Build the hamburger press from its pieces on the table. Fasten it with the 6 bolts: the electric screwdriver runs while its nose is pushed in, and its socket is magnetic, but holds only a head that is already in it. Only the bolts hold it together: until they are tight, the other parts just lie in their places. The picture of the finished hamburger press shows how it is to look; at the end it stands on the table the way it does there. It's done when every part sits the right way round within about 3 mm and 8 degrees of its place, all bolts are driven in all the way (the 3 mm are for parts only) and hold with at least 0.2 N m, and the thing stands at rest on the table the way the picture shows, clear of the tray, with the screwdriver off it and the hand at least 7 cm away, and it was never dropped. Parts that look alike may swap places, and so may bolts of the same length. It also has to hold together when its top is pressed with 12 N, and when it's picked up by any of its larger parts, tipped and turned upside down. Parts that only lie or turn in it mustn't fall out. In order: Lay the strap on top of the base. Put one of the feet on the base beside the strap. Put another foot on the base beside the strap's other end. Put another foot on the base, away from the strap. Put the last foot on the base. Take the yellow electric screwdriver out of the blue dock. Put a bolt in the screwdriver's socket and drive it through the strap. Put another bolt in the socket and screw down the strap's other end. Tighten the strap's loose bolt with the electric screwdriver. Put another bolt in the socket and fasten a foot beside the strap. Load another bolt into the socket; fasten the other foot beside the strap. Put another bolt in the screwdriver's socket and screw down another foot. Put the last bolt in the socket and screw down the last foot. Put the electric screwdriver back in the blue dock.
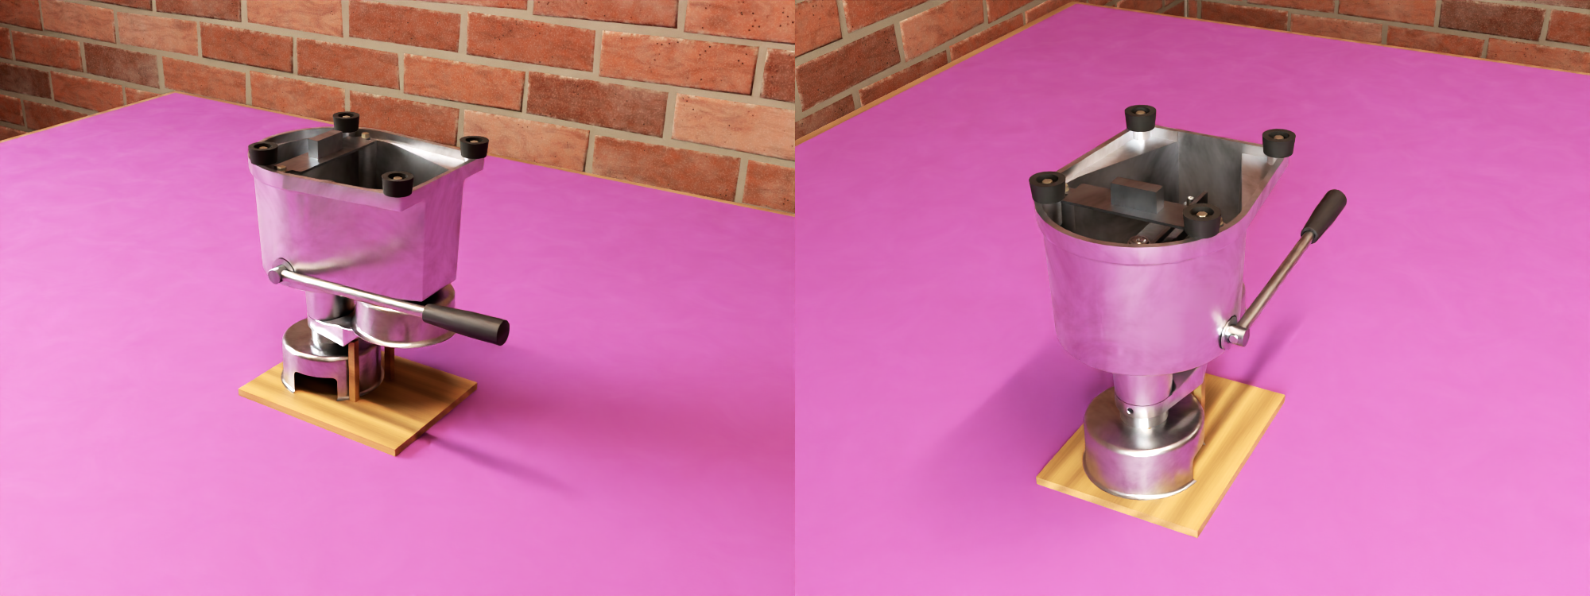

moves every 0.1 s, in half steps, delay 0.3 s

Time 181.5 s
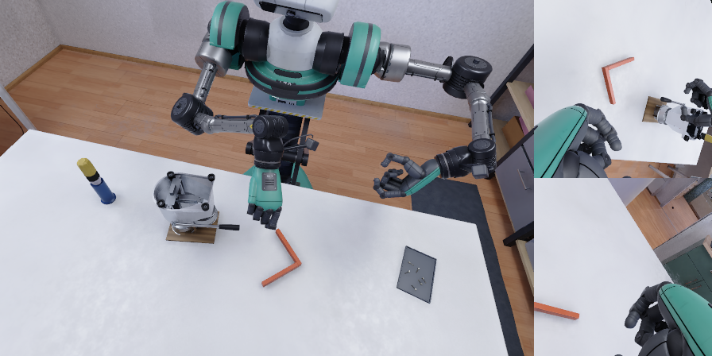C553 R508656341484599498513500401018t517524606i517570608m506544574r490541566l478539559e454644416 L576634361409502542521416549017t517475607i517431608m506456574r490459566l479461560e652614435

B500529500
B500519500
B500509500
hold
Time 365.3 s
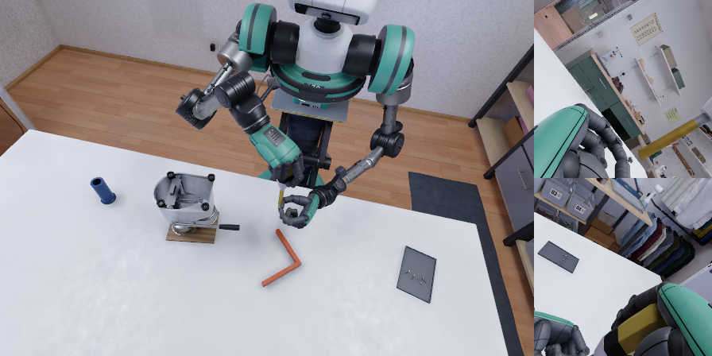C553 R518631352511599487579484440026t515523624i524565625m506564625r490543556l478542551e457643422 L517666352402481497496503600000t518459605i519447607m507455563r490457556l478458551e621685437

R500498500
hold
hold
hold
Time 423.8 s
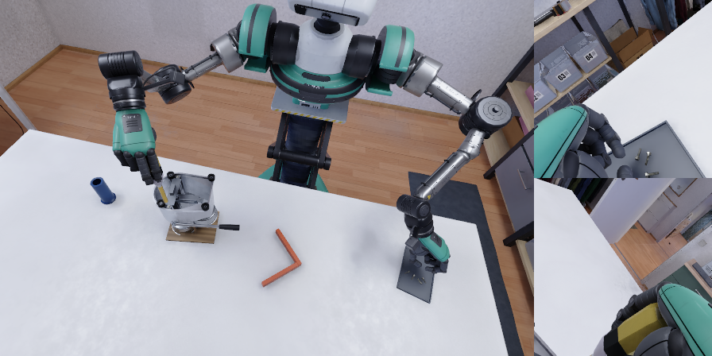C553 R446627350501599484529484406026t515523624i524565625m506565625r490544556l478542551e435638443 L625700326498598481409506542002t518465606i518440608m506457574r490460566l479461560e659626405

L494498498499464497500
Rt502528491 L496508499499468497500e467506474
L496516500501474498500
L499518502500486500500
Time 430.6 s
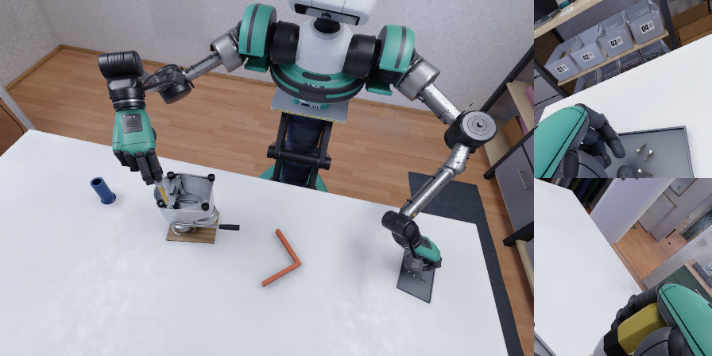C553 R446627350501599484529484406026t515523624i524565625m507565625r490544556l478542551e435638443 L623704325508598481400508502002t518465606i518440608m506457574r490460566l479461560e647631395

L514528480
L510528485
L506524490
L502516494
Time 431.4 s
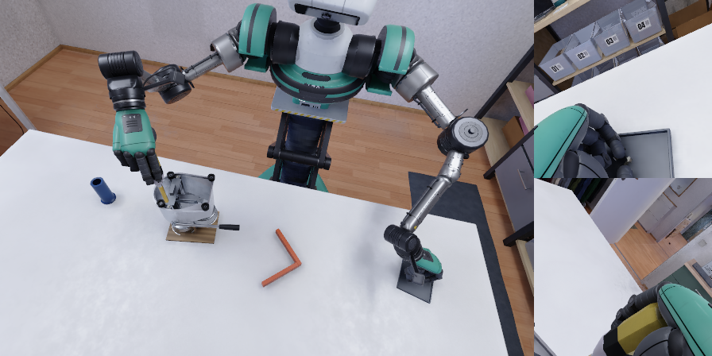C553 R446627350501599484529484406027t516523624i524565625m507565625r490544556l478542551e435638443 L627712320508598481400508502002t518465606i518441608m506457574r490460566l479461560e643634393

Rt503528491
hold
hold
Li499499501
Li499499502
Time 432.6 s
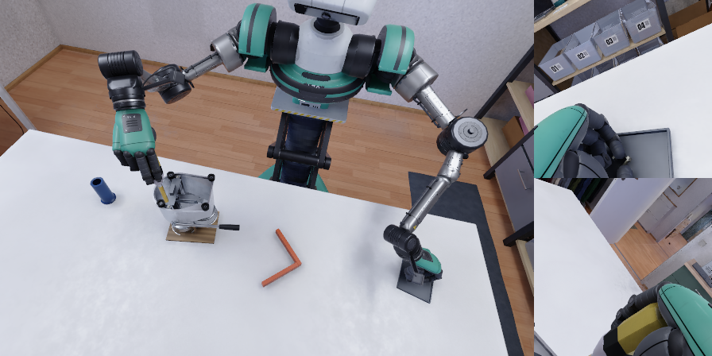C553 R446627350501599484529484406027t516523624i524565625m507565625r490544556l478542551e435638443 L627712320508598481400509502001t518465606i518441608m506457574r490460566l479461560e643635393

L500500500i500503499m500500497r500500497l501500497
Rt503528491 L500502500t500503502i499497502m500500499r500500499l500500499
L497504501499500502500i499497503m500500502r500499503l500500502
L500500500500500500500i499497503l500501503
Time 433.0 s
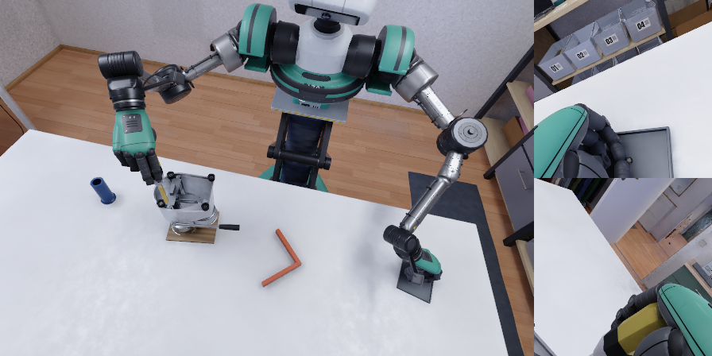C553 R446627350501599484529484406026t515523624i524565625m507565625r490544556l478542551e435638443 L627713320508598481400508502000t518459604i519446605m507457571r490460563l479461557e643635393

Li499497503l500500502
Lm500500502r500500502l500500502
Li500499500m500500502
Lr500501501
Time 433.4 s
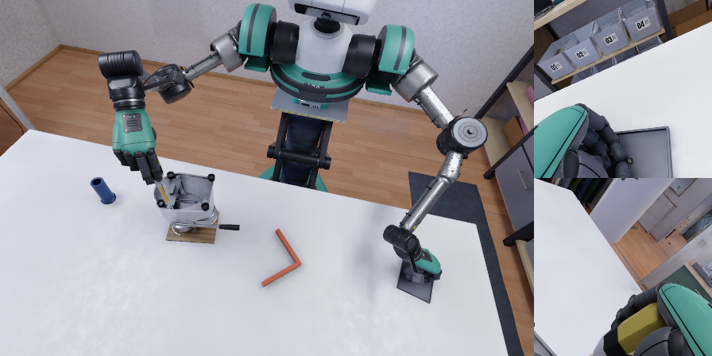C553 R446627350501599483529484406026t515523624i524565625m507565625r490544556l478542551e435638443 L626713320508598481400508502000t518462606i519445606m507457572r490459564l479461558e643635393

Lt499501501i500501499
Lt500497501i501505500
L502502501
Lt500497501i501505500
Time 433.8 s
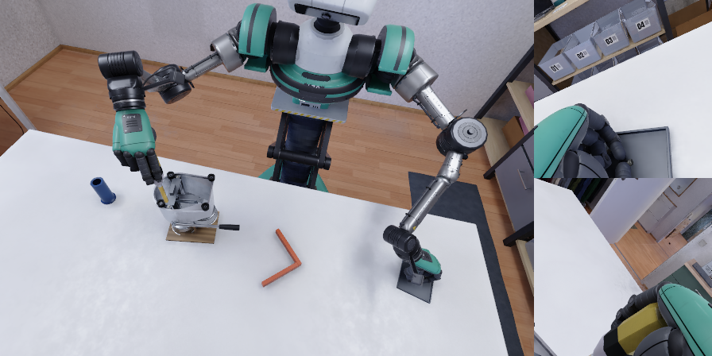C553 R446627350501599484529484406026t515523624i524565625m507565625r490544556l478542551e435638443 L626713320508598481400508502000t518462605i518443608m507457574r490459566l479461560e642635393

Lt500500501i500501500
Lt500500499i500502498r500500499
L502504501t500497498i500504497m500500498r500500497l500500498
Lt500495497i501506496m500500497
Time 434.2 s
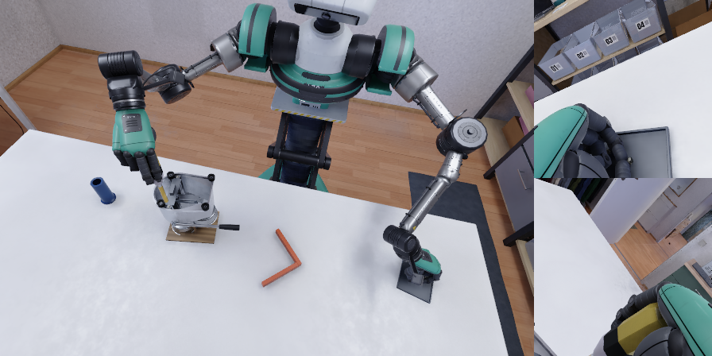C553 R446627350501599484529484406026t515523624i524565625m507565625r490544556l478542551e435638443 L626713320508598481400508502000t518460606i519446609m507457574r490460566l479461560e642635393

Lm500500497r500500497l501500497
Lm500500497r500500497
R502496501 L499500502m500500497r500500497l501499497e503522510
R502492501 L490492503500500504500m500500497r500500497
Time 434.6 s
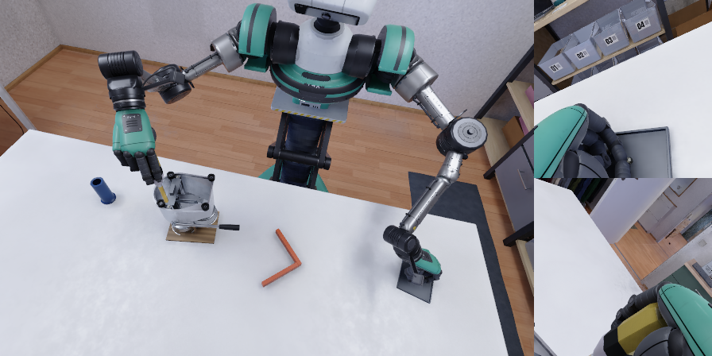C553 R446627350501599484529484406026t515523624i524565625m507565625r490544556l478542551e435638443 L626713320508598481400508502000t518460605i519447608m507457572r490460564l479461558e642635393

R504486501 L484478502498498510500m500500497r500500497l500500498
R504484501 L484456502496500509500i501505497m500500497r500499497l500500498
R506484500 L483444504495504507500m500500497l500500498
R515484499 L467450513489512511500m500500497
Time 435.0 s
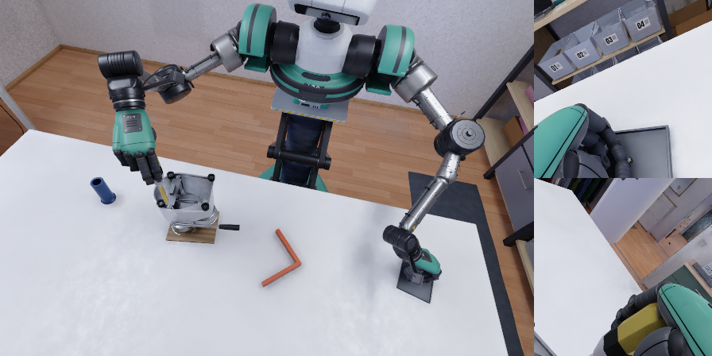C553 R446627350501599484529484406026t515523624i524565625m507565625r490544556l478542551e435637443 L626713320507598481400507502000t518460606i519447608m507457568r490460560l480460555e643638394

R526484499 L450464519483518517500m500499498r499499498l500499499
R536484501 L439472524479520522500l500499499
R542482503t504528491 L438476523477522521500m500499499r500499499e531486525
R547484505 L437478525477522521500r500498499l500499499
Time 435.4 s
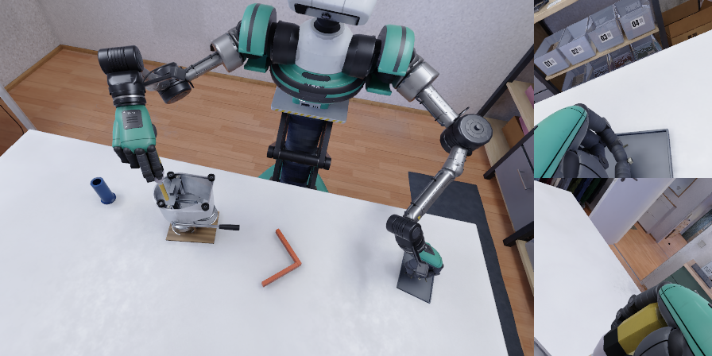C553 R447625349501599483529484406026t515523624i524565625m507565625r490544556l478542551e435636441 L622704321501598478400502503000t518460606i519447608m507457565r491459558l479460553e648634396

R552486505 L437480525479522522500
R554488504 L439484524479522522500
R555486502t503528491 L440482522479522522500
R557484503 L438480521478524524500
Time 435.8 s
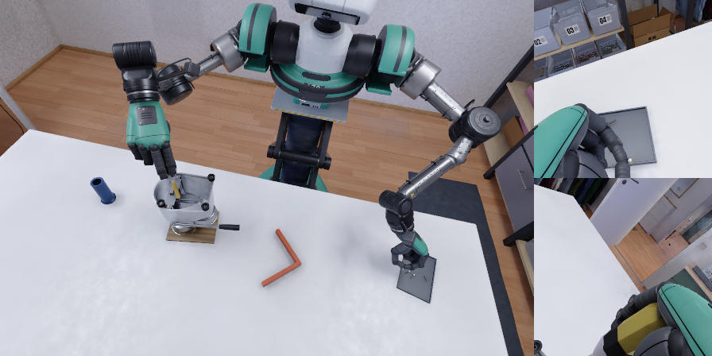C553 R456622350501599483529484406027t516523624i524565625m507565625r490544556l478542551e437636439 L607697325481591463403488521000t518460606i519447608m507455563r490458556l479459551e654632402

R557484503 L436478520478524524500
R557484503 L435478520479522522500
R555484502t502528491 L435476518479522522500
R555486502 L438478517477522521500e506500507
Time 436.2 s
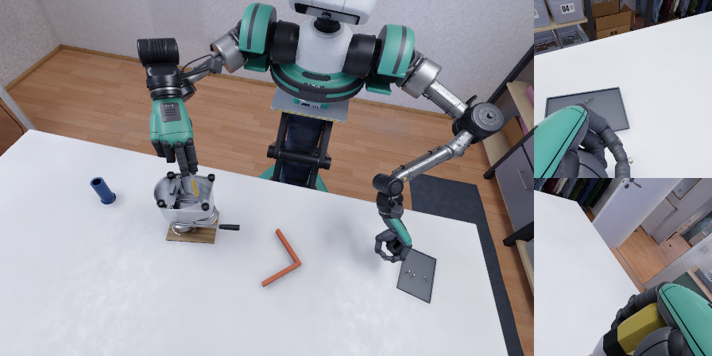C553 R467619350501599483529484406027t516523624i524565625m507564625r490544556l478542551e439635435 L593693330460580455411478539000t518460606i519447608m507455563r490457556l478458551e658632406

R554488504 L440478517476522523500
R556486504 L439478519478522524500
R554484504 L438478521479522522500
R556486504 L436476522477522521500
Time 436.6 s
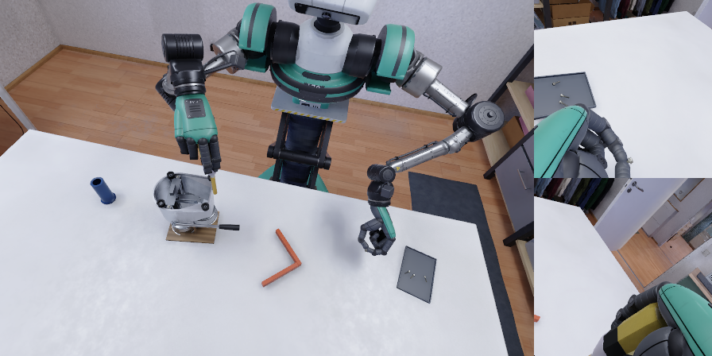C553 R478617350501599484529484406027t516523624i524565625m507565625r490544556l478542551e443634431 L579688333441565451422472557000t518460606i519447608m507455563r490457556l478458551e660632408

R557486503 L436476520477522521500e496532509
R555486502 L437478519479522522500t501494497e494550517
R555486502 L437478519478522524500e489564524
R553486501500498500500 L435480518476522523500e483570528
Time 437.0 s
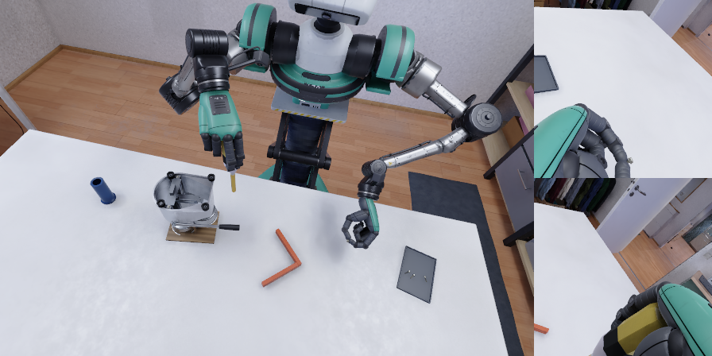C553 R490615351501599484529484406026t516523624i524565625m507565625r490544556l478542551e447633426 L565683338425546453437472572000t518460606i519447608m507455563r490457556l478458551e660635409

R551484502 L437480519477522521500e478574530
R548486503 L436478516477522521500e471574532
R548488503 L434478515478522524500
R544490504498500499500 L432476515478522524500i501505498
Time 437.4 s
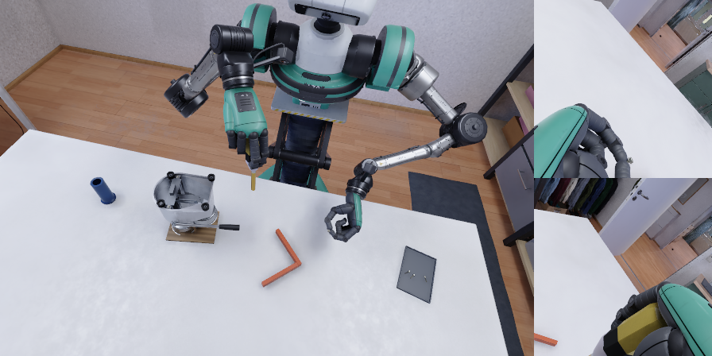C553 R502612351501599484529484406026t516523624i524565625m507565625r490544556l478542551e452630420 L550678342412527461454475585000t518460606i519447608m507455563r490457556l478458551e657647413

R540498502 L433480517477522521500
R533502502 L433480519477522521500
R527506502 L433482519479520522500e414590561
R518508503 L438482517479520522500
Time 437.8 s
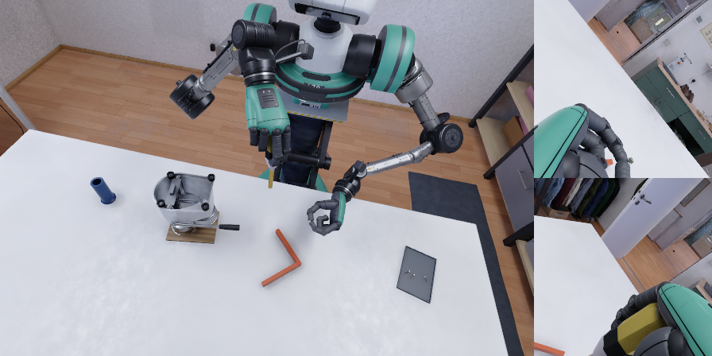C553 R511610351501599483530484406026t516523624i524565625m507565625r490544556l478542551e457628416 L536672346404507473472484595000t518460606i519447608m507455563r490457556l478458551e650662419

R510510502 L446482513482518519500
R504508501 L462486509486514514500
R502508501 L476492506492508510500t501494496
hold
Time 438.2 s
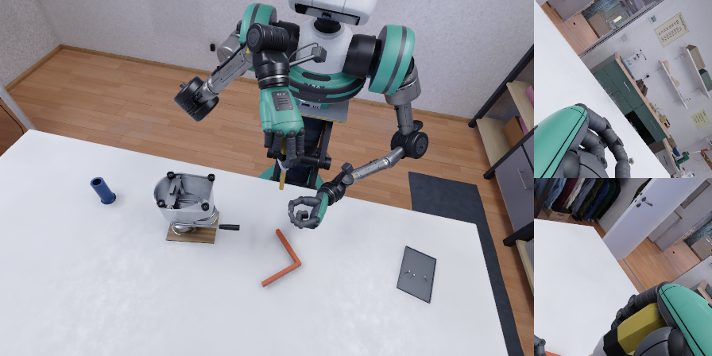C553 R517612351501599483530483406026t516523624i524565625m507565625r490544556l478542551e460629415 L522668350401489489489496599000t518460606i519448608m507455563r490457556l478458551e633679430

hold
hold
hold
hold
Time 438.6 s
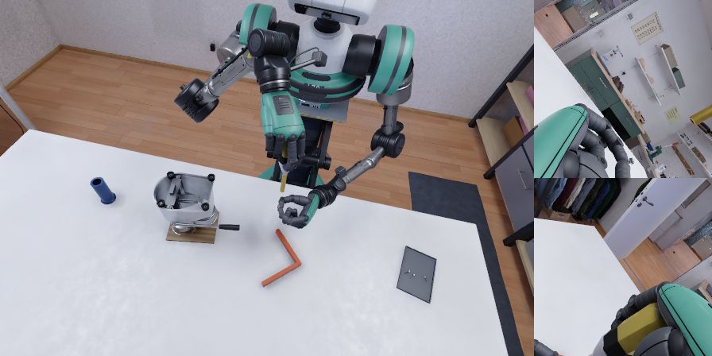C553 R518614351501599483530483406026t516523624i524565625m507565625r490544556l478542551e460630415 L516666352402481497496503600000t518460606i519448608m507455563r490457556l478458551e622685436

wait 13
R501500503
R501508503
R500518504500498500500
R500532504500496500500
R502544505500494500500
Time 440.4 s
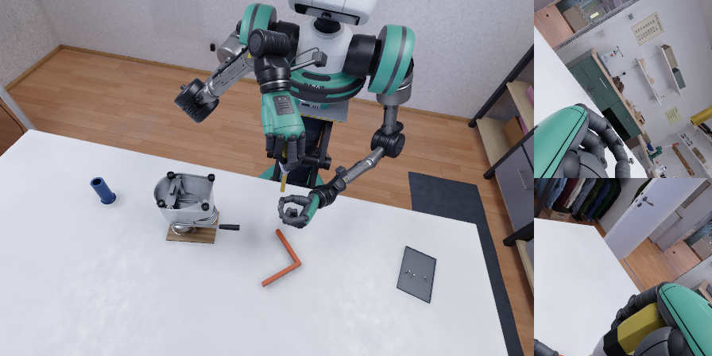C553 R518614351501599483530483406026t516523624i524565625m507565625r490544556l478542551e460630415 L517666352402481497496502600000t518460606i519448608m507455563r490457556l478458551e622685436

R500552506500494500500
R498546506500494500500
R499532504
R500516500500498500500
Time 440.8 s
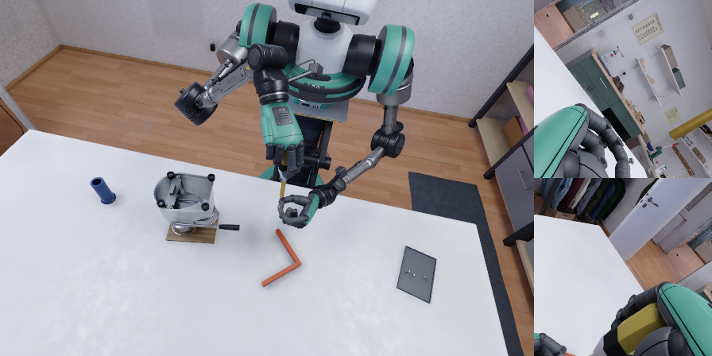C553 R518622352501599483533484407026t516523624i524565625m507565625r490544556l478542551e458635417 L517666352402481497496502600000t518460606i519448608m507455563r490457556l478458551e622685436

R500504500
hold
hold
hold
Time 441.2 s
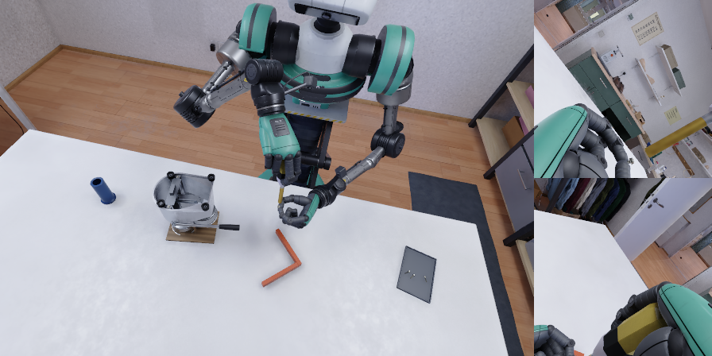C553 R518629352502599483535483408026t516523624i524565625m507565625r490544556l478542551e456640421 L516666352402481497496502600000t518460606i519448608m507455563r490457556l478458551e622685436

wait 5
Li500504498
hold
Li501504498
hold
hold
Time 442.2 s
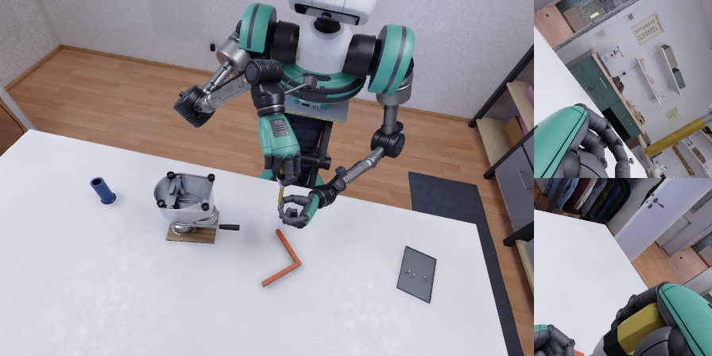C553 R518629352502599483535484408026t516523624i524565625m507565625r490544556l478542551e456640421 L516666352402481497496502600000t518460606i519448608m507455563r490457556l478458551e622685436

hold
R500500500
R498504499
R498510499
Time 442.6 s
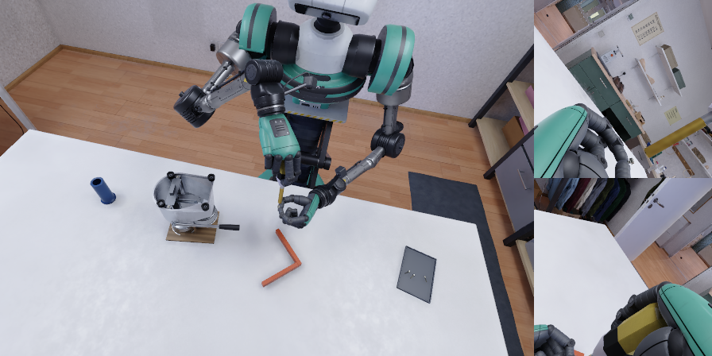C553 R518629352502599483535484408026t516523624i524565625m507565625r490544556l478542551e456640421 L516666352402481497496502600000t518460606i519448608m507455563r490457556l478458551e622685436

R499510502
R499512502
R499514502 L499498502
R500512500
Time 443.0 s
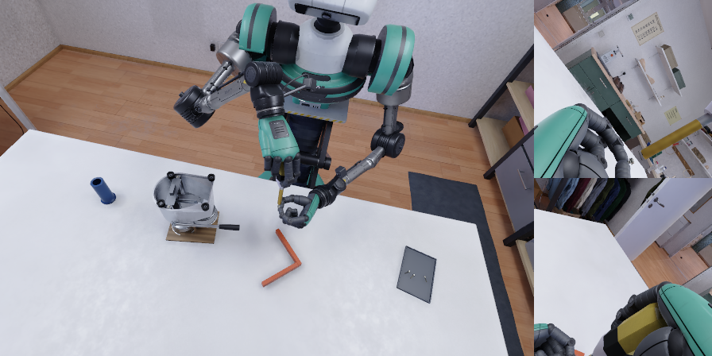C553 R518630352502599483535484408026t516523624i524565625m507565625r490544556l478542551e456641421 L517666352402481497496502600000t518460606i519448608m507455563r490457556l478458551e622685436

L500498500
hold
hold
hold
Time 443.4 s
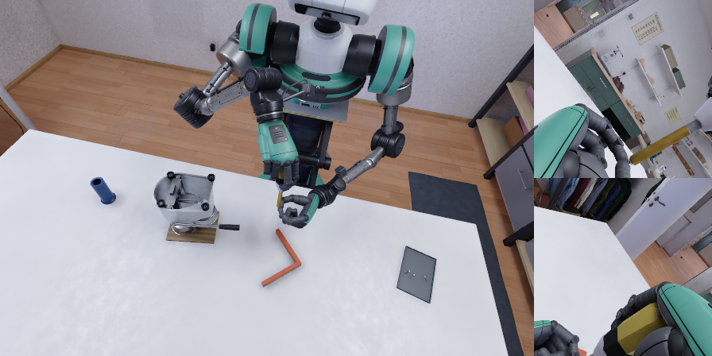C553 R518633352502599483535483408026t516523624i524565625m507565625r490544556l478542551e455643423 L516666352402481497496502600000t518460606i519448608m507455563r490457556l478458551e622685436

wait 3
R500494500
R500492500
hold
L499500502498500499500
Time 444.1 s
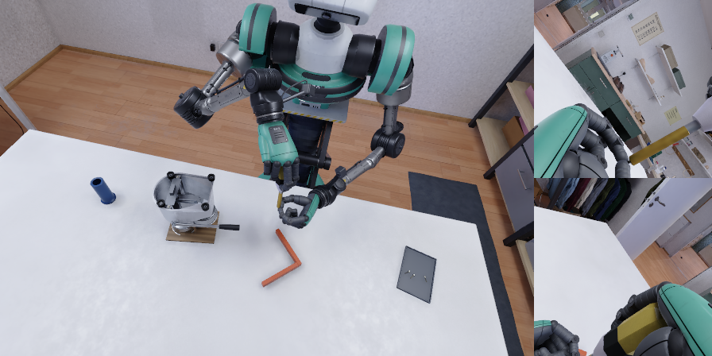C553 R518633352502599483535483408026t515523624i524565625m507565625r490544556l478542551e455643423 L516666352402481497496502600000t518460606i519448608m507455563r490457556l478458551e622685436

Lt501494495
Ri497484494
hold
hold
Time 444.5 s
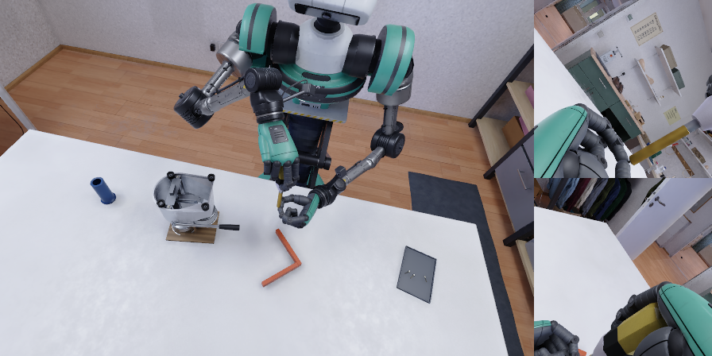C553 R518633352502599483535484408026t515523624i524565625m507564625r490544556l478542551e455642422 L516666352402481497496503600000t518460606i519448608m507455563r490457556l478458551e622685436

hold
hold
hold
hold
hold
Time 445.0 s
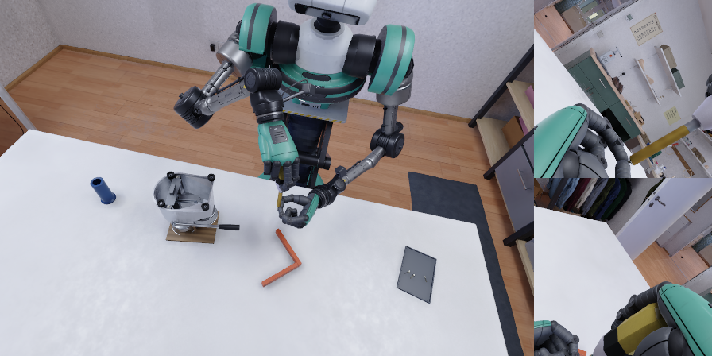C553 R518633352502599483535484408026t515523624i524565625m507564625r490544556l478542551e455642422 L516666352402481497496503600000t518460605i519448608m507455563r490457556l478458551e622685436

hold
hold
hold
Ri497484495
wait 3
Lt501494496
hold
Rt502528491
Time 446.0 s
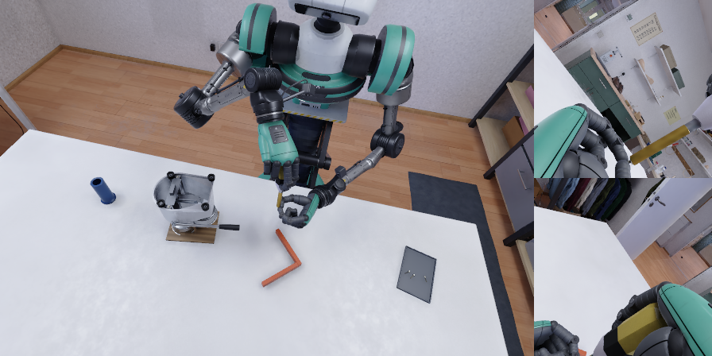C553 R518633352502599483535484408027t515523624i523565626m507564625r490544556l478542551e455642422 L516666352402481497496503600000t518460605i519447608m507455563r490457556l478458551e622685436

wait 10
L502500501t500495497i500503498
Lt500498499i500501499
Lt500501500i500499500
Lt500502500
Lt500502500i500498500
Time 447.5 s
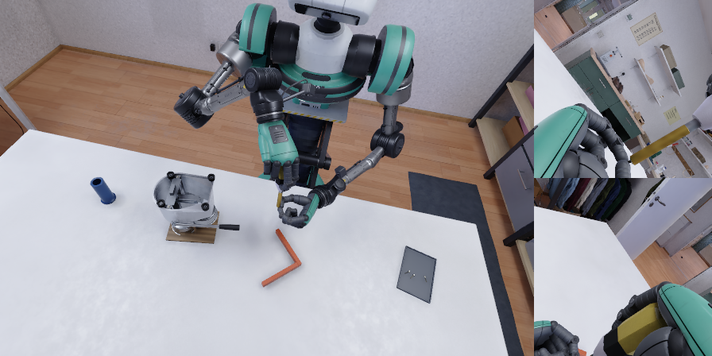C553 R518633352502599483535484408027t515523624i523565626m507564625r490544556l478542551e455642422 L516666352402481497496503600000t518460605i519447608m507455563r490457556l478458551e622685436

Lt500503500i500496500m500501502r500501502l500501501
Lt500501501m500501506r500502504l500501504
Rt502528491 Lm500502507r500503505l500501503
Lt499502501i499498500m499501507r500501506l501501505
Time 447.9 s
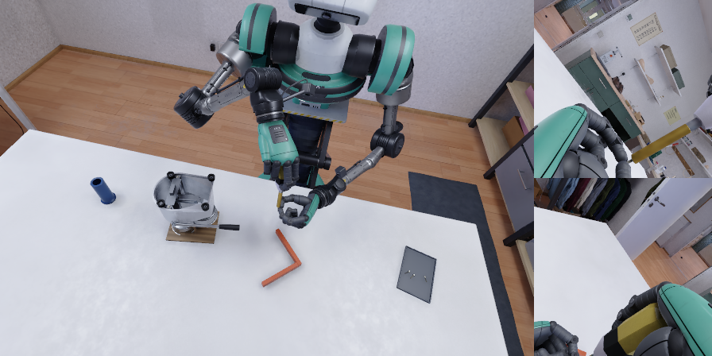C553 R518633352502599483535483408027t515523624i523565626m507565625r490544556l478542551e455642422 L516666352402481497496503600000t518461605i519446608m507455563r490457556l478458551e622685436

Li499498500m499500505l500500503
Lm500499504r500500504l500500503
Rm499488494 Lt500501500
Lr500500502l501501502
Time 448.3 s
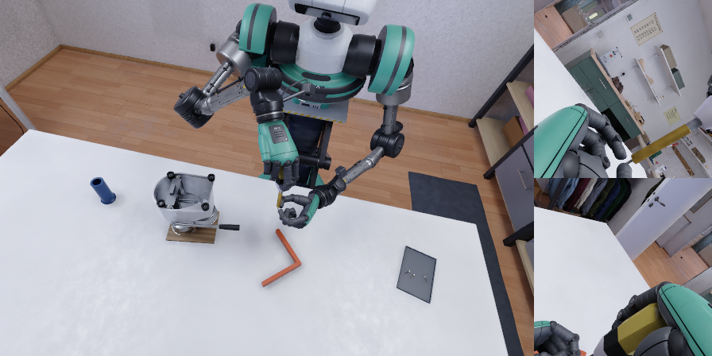C553 R518633352502599483535483408027t515523624i523565626m507565625r490544556l478542551e455642422 L516666352402481497496503600000t518463606i519442608m507458570r490460561l478460555e622685436

R499490502 Lr500500501l501501502
R499478504i498484495
R496460505
R490446505
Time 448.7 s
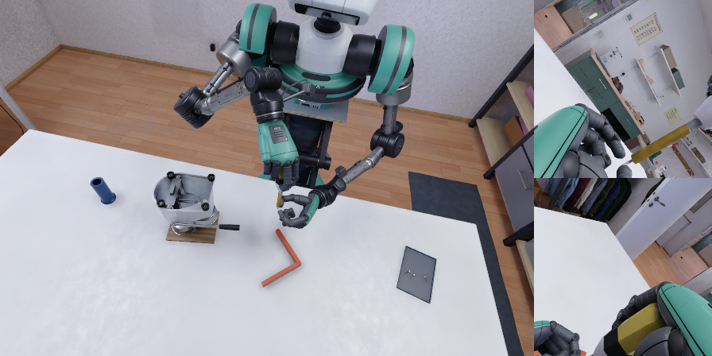C553 R518633352502599483535484408026t515523624i523565625m506564625r490544556l478542551e455642422 L516666352402481497496503600001t517465606i518441608m507457574r490460565l478460558e622685436

R461454513t502528491 L508500501
R429472522 L521502502
R408486527 L540508501499502497500
R403488525 L558512499495506492500e558480499
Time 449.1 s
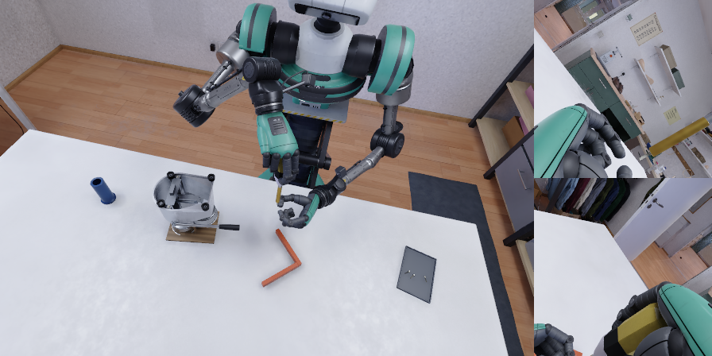C553 R516626352502599483535484408026t515523624i523565626m506564625r490544556l478542551e456639420 L517666352402481497496503600001t517465607i518441608m507457574r490460566l479461560e622685436

R404492527 L575516488492510482500
R403496529m500488495 L584518477489514474500e599440455
R401498528 L586518471486518471500e596426445
R399496528t502528491 L582518470484520470500e587418446
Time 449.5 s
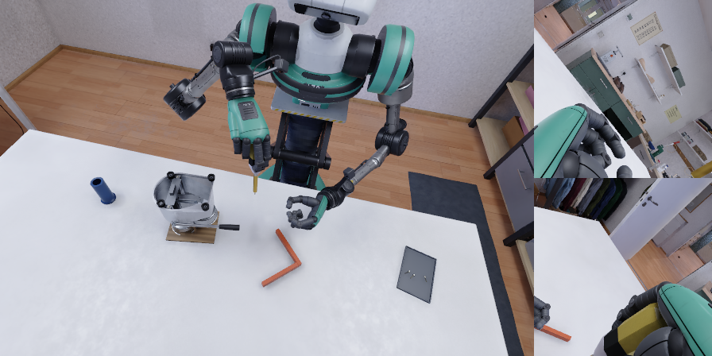C553 R499622357502598483535483408026t515523624i523565626m506564625r490544556l478542551e447639428 L524668352401484499498505600001t517465607i518441608m507457574r490460566l479461560e628683437

R399494529 L580516471484518468500
R400496532 L582518471484518468500
R404496532501500503500 L581518473484518468500
R408494529 L582518476486518469500
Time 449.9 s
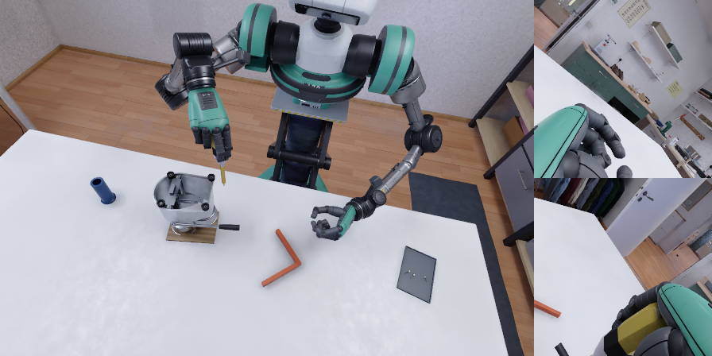C553 R479622363502598483535483408027t515523624i523565626m507565625r490544556l478542551e437640441 L542672346401504511511513598001t517465607i518441608m507457574r490460566l479461560e648669427

R408494527 L582518476486518469500
R411496526 L582516476484518468500
R428510519 L581516480484518468500
R452524514 L580518482484520468500
